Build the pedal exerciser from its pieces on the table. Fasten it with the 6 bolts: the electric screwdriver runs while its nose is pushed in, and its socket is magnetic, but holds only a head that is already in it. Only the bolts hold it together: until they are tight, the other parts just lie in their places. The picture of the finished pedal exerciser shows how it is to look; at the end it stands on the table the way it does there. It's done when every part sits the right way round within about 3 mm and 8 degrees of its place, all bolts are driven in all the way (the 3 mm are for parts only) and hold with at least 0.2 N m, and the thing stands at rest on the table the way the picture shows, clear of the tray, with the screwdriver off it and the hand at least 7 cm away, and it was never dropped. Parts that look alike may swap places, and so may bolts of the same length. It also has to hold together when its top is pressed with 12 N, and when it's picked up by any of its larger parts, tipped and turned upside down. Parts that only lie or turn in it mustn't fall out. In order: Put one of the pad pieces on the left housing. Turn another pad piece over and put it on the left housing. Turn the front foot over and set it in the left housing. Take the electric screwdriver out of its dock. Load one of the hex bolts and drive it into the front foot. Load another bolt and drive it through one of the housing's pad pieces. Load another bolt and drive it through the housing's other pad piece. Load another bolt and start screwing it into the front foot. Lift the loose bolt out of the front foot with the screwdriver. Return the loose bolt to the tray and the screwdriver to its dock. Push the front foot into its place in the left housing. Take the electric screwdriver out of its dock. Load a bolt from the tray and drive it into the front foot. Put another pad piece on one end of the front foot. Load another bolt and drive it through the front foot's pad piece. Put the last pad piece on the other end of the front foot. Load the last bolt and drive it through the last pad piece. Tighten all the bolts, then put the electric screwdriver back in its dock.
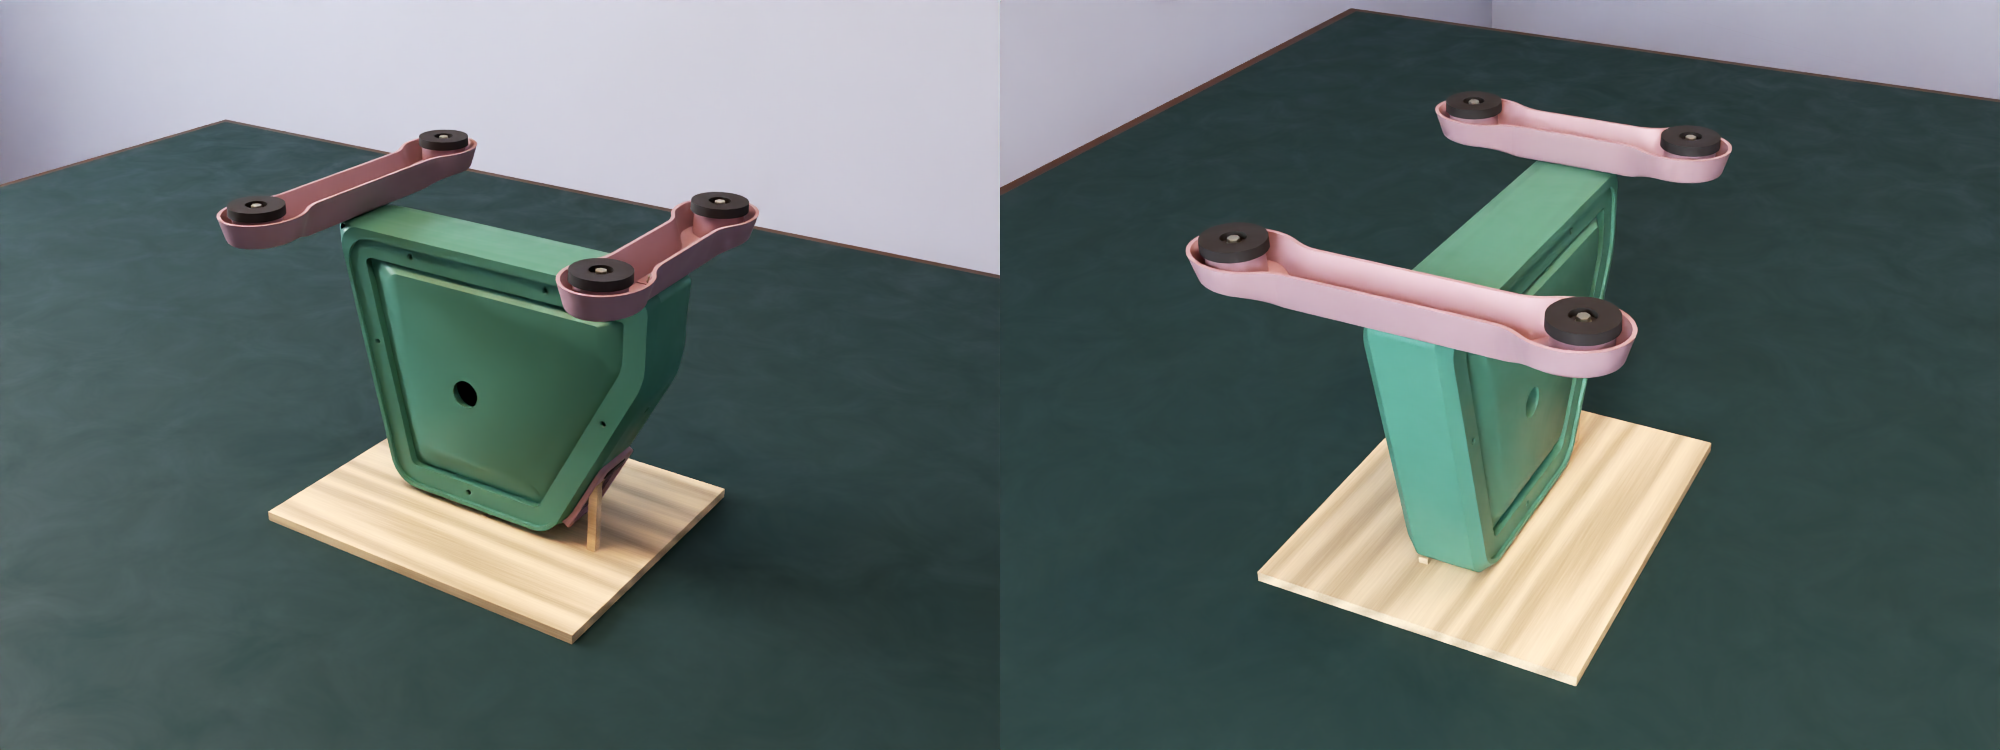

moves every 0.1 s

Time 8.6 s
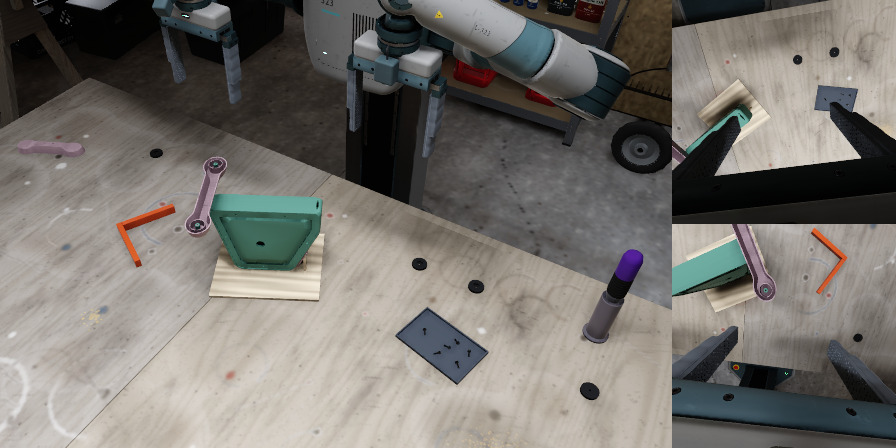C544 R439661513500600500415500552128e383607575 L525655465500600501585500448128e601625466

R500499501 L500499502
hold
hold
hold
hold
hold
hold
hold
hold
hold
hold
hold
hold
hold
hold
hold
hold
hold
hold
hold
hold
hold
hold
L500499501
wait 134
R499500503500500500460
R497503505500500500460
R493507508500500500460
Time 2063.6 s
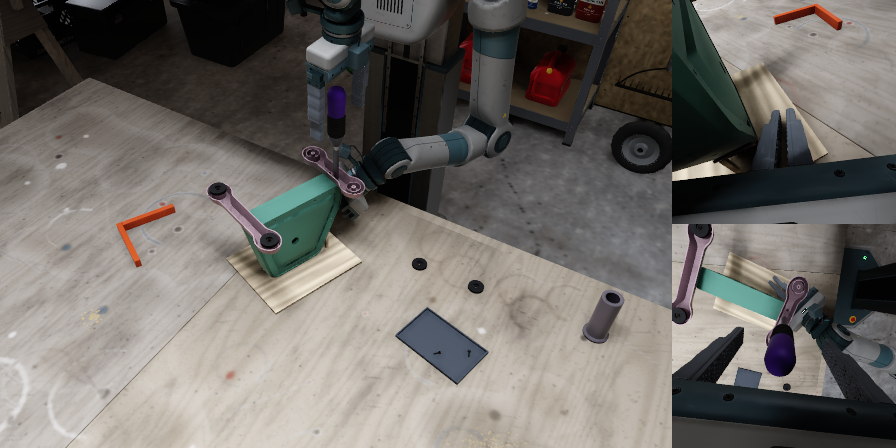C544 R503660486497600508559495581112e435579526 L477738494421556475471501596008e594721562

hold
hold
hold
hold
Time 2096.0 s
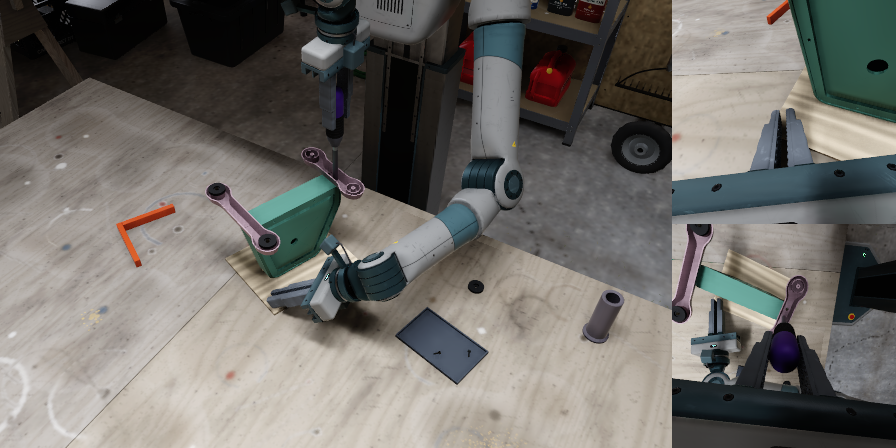C544 R502659485500600508559494580033e433579527 L471738445424559528536502593008e580698487

hold
hold
hold
R500502500501500500500
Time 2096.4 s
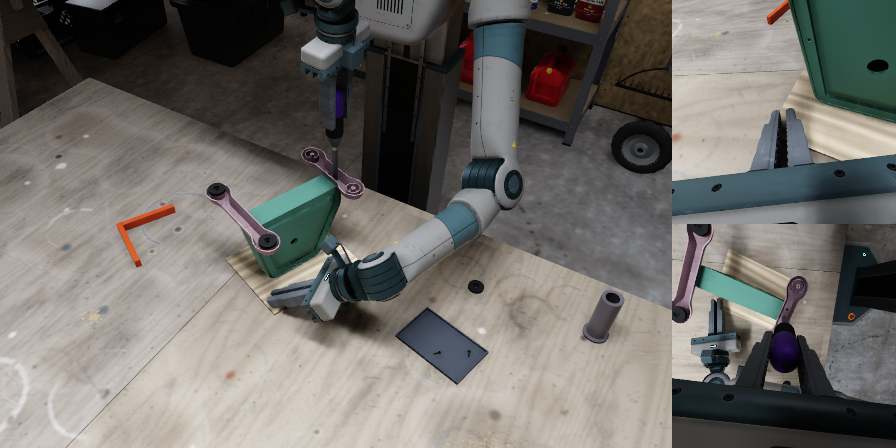C544 R502659485500600508559494580033e433579527 L471738445424559528536502593008e580698487

R502501500501500502500
R503501499500500503500
R504501498500500504500
R505501498500500505500
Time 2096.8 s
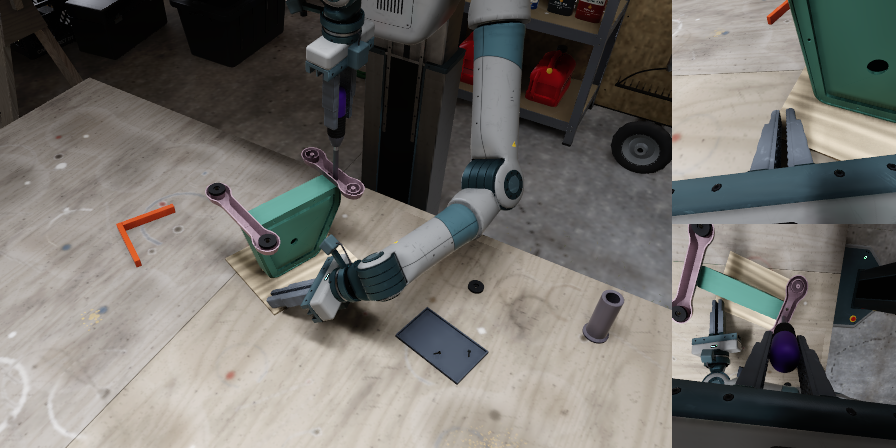C544 R503659485497600508559496580033e435578527 L471738445424559528536502593008e580698487

R504502498
hold
hold
hold
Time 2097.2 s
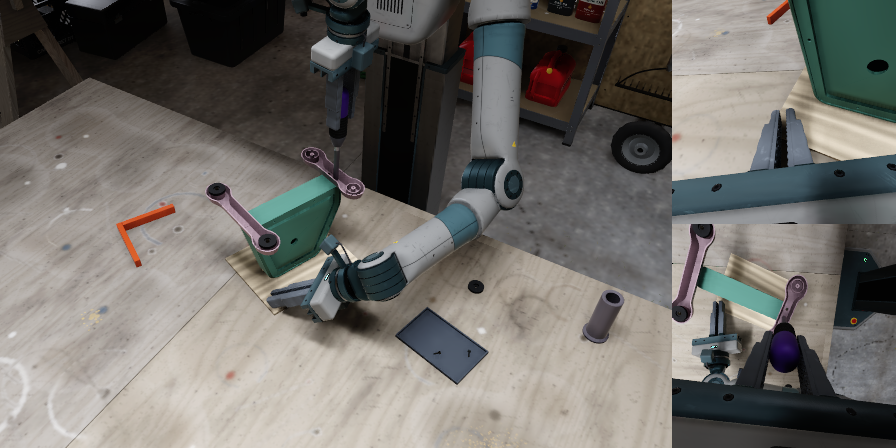C544 R504659485495600508560496580033e438578526 L471738445424559528536502593008e580698487

hold
hold
R500501498
hold
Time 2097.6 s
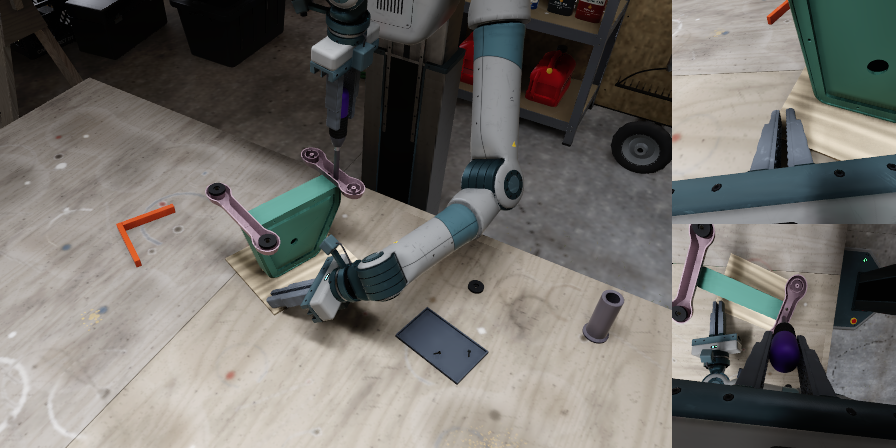C544 R504659485495600508559496580033e438578526 L471738445424559528536502593008e580698487

hold
hold
hold
hold
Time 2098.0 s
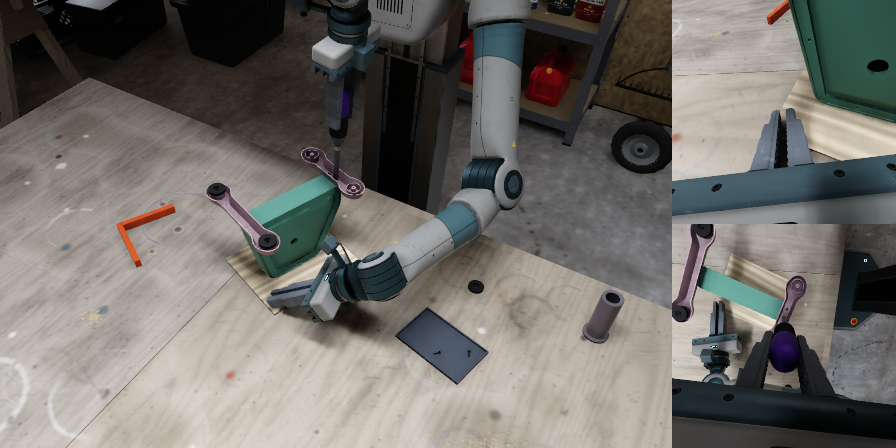C544 R504659485495600508559497580033e438577525 L471738445424559528536502593008e580698487

hold
hold
hold
hold
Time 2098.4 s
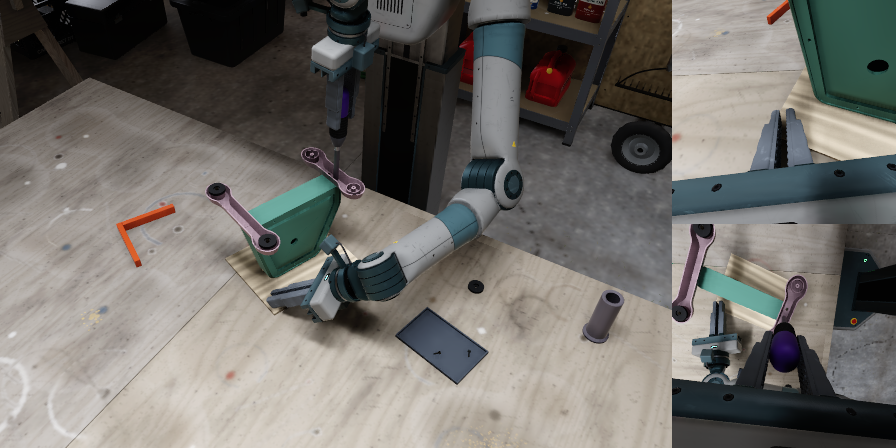C544 R504659485495600508559497580033e438577525 L471738445424559528536502593008e580698487

hold
hold
hold
hold
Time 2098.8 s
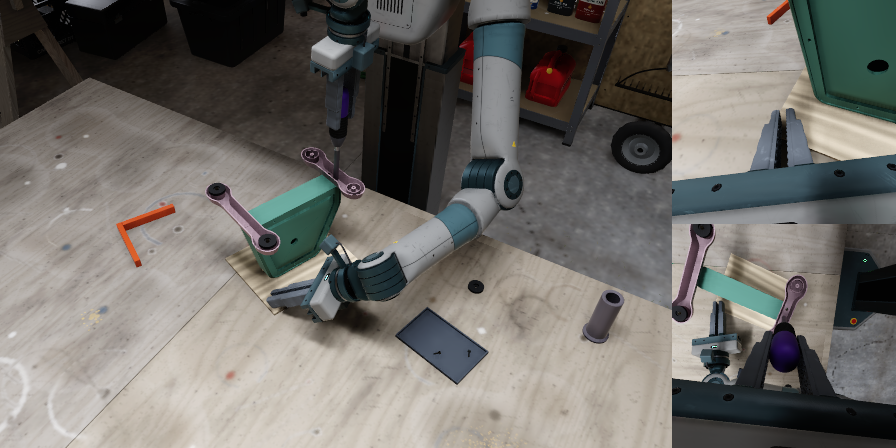C544 R504659485495600508559497580033e438577526 L471738445424559528536502593008e580698487

hold
hold
hold
hold
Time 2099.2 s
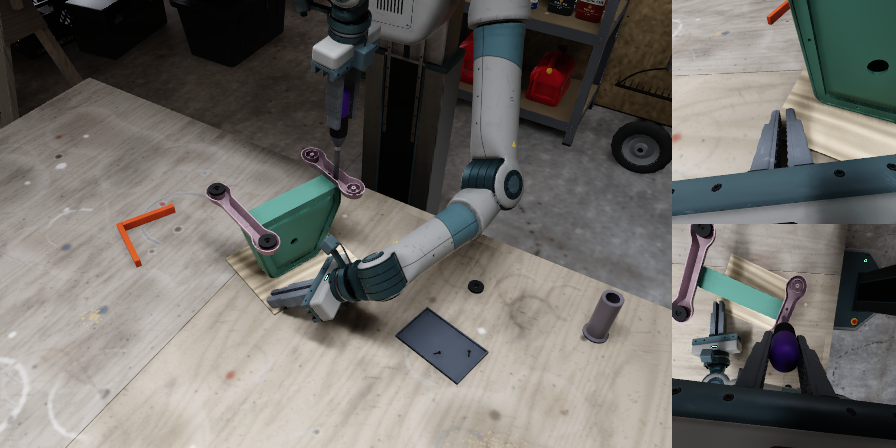C544 R504659485494600508559497580033e438577525 L471738445424559528536502593008e580698487

hold
hold
hold
hold
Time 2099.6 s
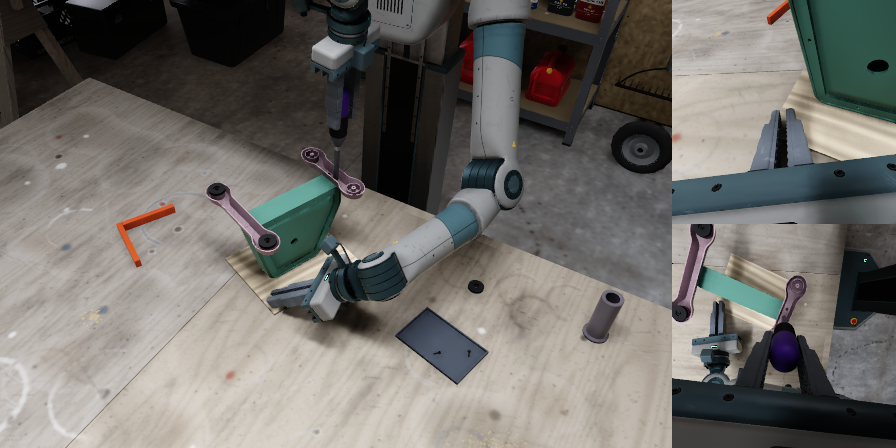C544 R504659485495600508559497580033e438577525 L471738445424559528536502593008e580698487

hold
R500502501497499502500
R501502505495499502500
R502502507493499503500
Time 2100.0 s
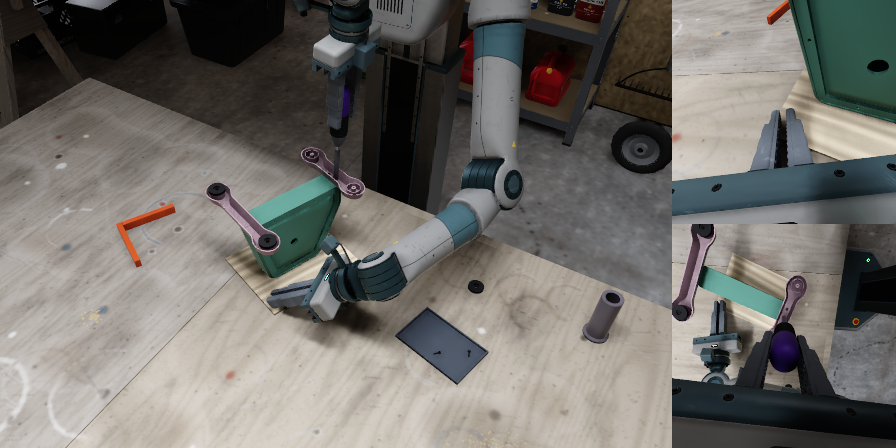C544 R504659486494600506559499581033e438577526 L471738445424559528536502593008e580698487

R502501507493500503500
R502501505494500503500
R501501503
hold
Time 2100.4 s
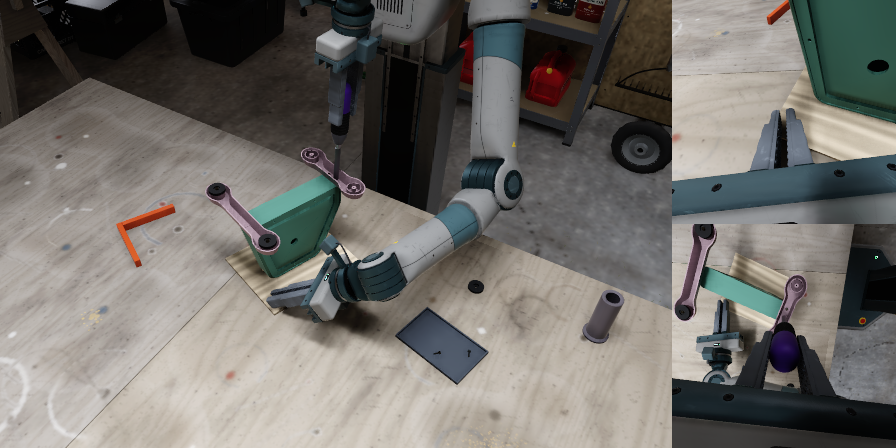C544 R505659487493600502559503581033e437574527 L471738445424559528536502593008e580698487

hold
hold
hold
hold
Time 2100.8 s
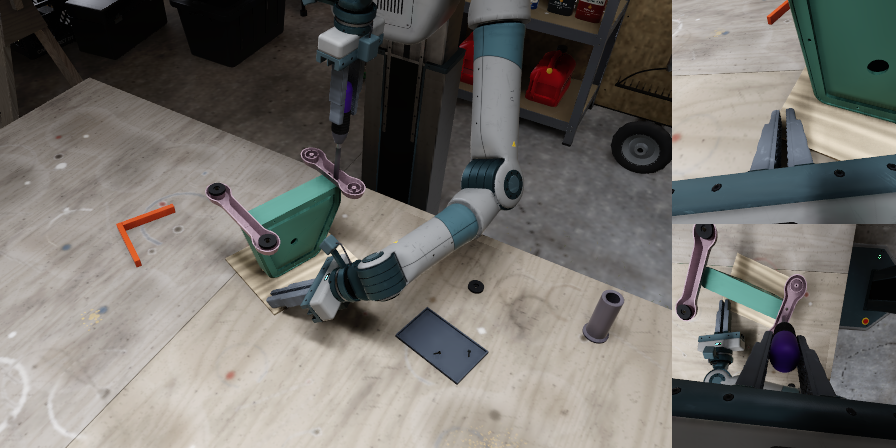C544 R505659488492600500559505581033e438574527 L471738445424559528536502593008e580698487

hold
R499502498
hold
hold
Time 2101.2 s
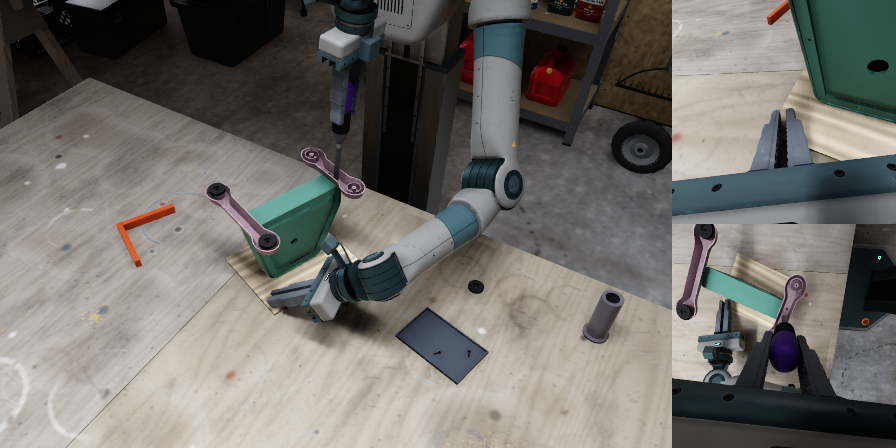C544 R505659488491600500559505581033e438573527 L471738445424559528536502593008e580698487

hold
hold
hold
hold
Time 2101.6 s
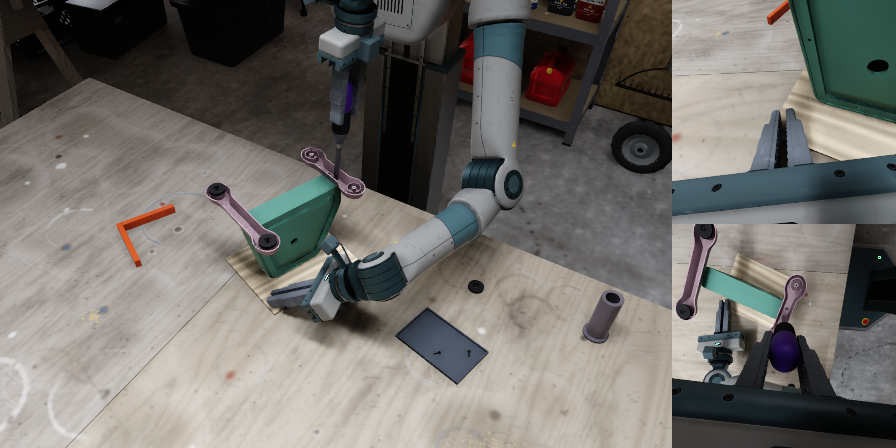C544 R505659488491600500559505581033e438574527 L471738445424559528536502593008e580698487

hold
hold
hold
hold
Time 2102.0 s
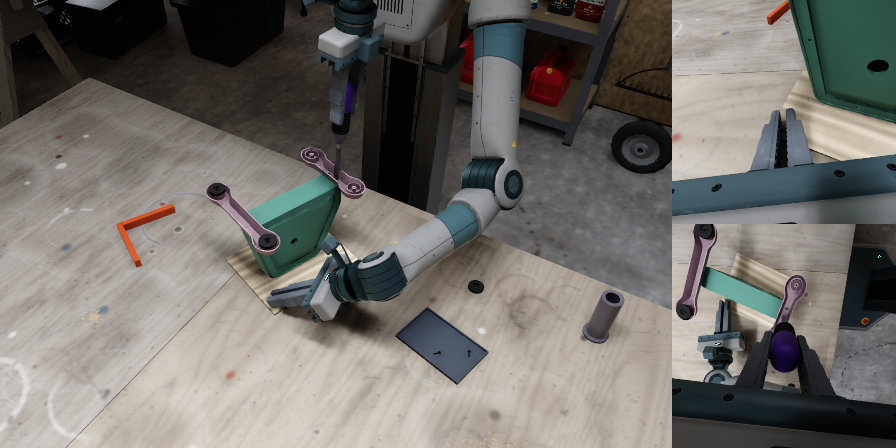C544 R505659488492600500559505581033e438574527 L471738445424559528536502593008e580698487

hold
hold
hold
hold
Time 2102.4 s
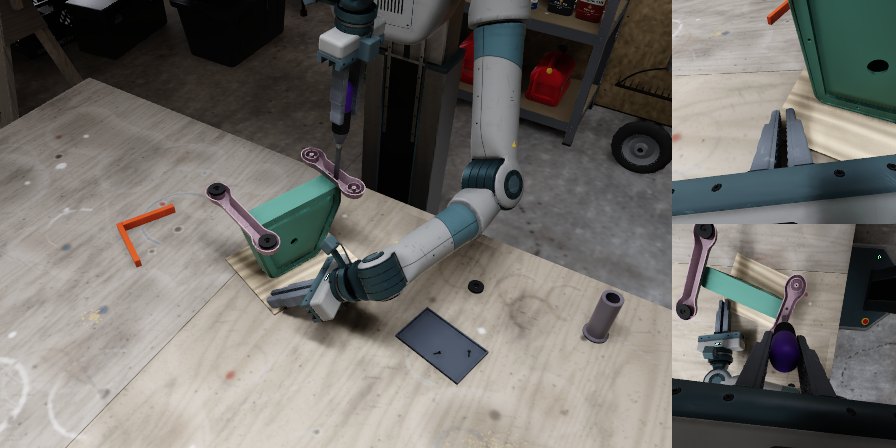C544 R505659488492600500559505581033e438574527 L471738445424559528536502593008e580698487

hold
hold
hold
hold
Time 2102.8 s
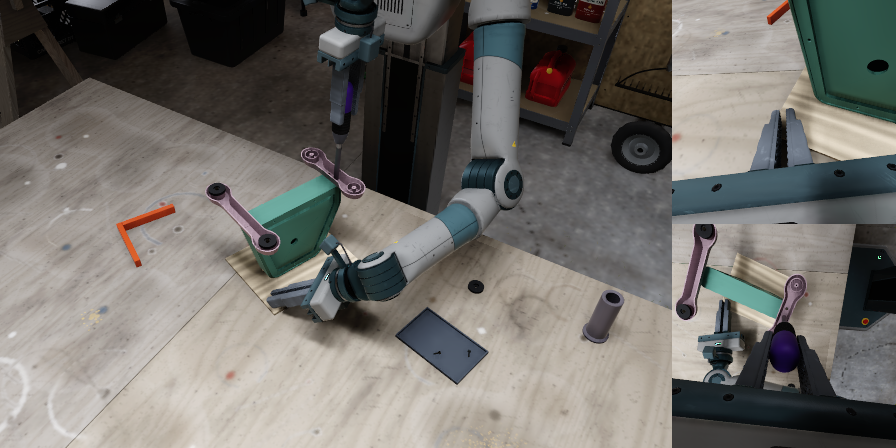C544 R505659488492600500559505581033e438574527 L471738445424559528536502593008e580698487

R498502498499500500500
R498502499497500500500
R498502502494500500500
R498502504
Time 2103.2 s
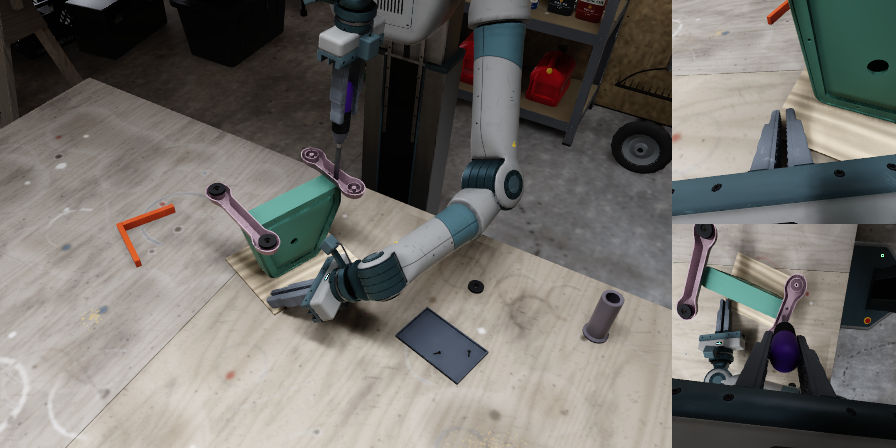C544 R505659489492600497559507580033e437573528 L471738445424559528536502593008e580698487

R498502505495500500500
hold
hold
hold
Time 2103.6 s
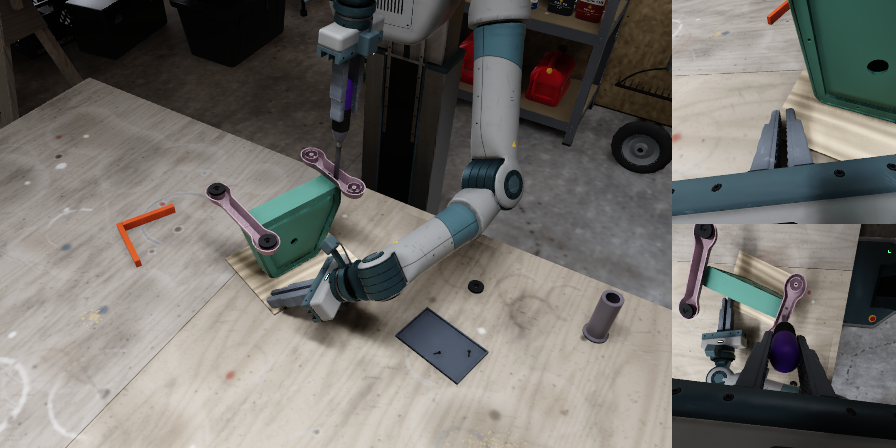C544 R505659490492600494559509580033e436572529 L471738445424559528536502593008e580698487

hold
hold
hold
hold
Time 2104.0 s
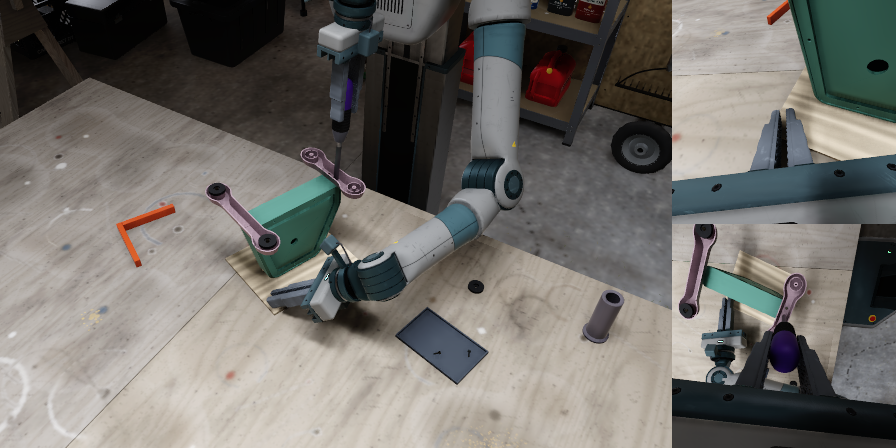C544 R505659490492600494559509580033e436572529 L471738445424559528536502593008e580698487

hold
hold
R497503499
R498502500498500502500
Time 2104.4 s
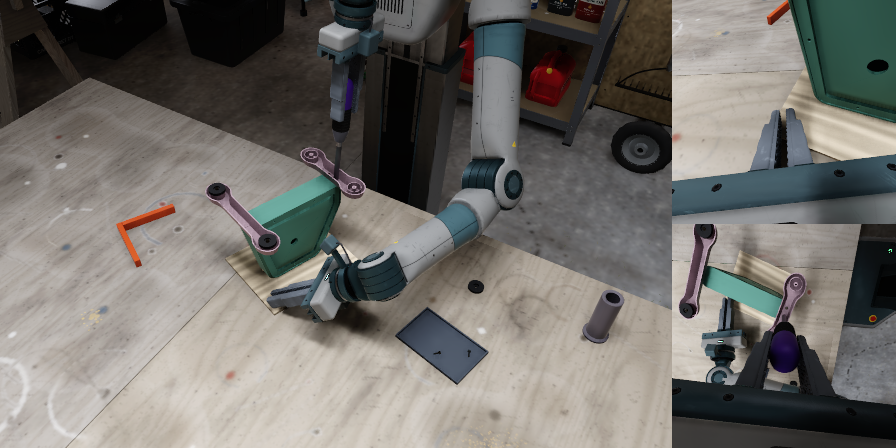C544 R506659490492600494559510580033e436572529 L471738445424559528536502593008e580698487

R498502502495499502500
R500501503
R501501504496500502500
R500501502
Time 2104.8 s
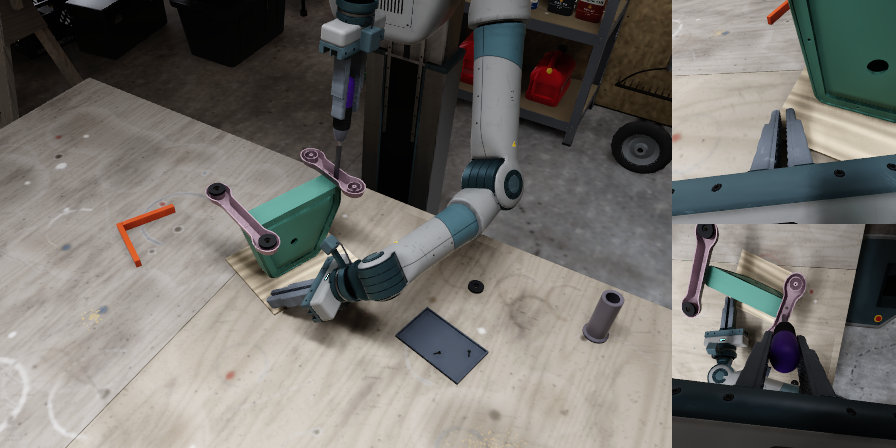C544 R506659492491599490558513580033e436570530 L471738445424559528536502593008e580698487

hold
hold
hold
hold
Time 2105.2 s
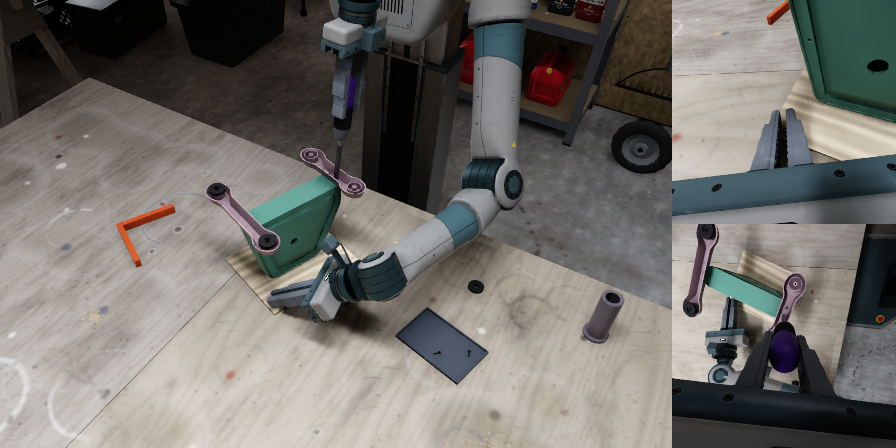C544 R506659492491599489559514580033e437570530 L471738445424559528536502593008e580698487

hold
hold
hold
hold
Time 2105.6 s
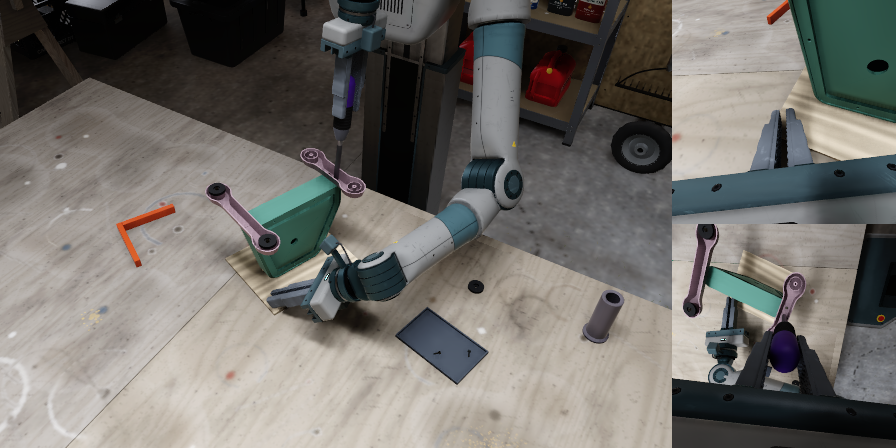C544 R506659492491599489558515580033e437569530 L471738445424559528536502593008e580698487

hold
R499501499499500503500
R500501500497500504500
R502502502497500504500
